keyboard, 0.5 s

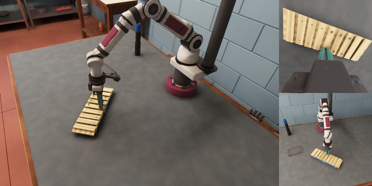R -156 636 639, 0 100 0, -6 0 100, 6. Camera 685, 3 66 75, 100 -4 0

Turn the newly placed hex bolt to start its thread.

> e58 x6
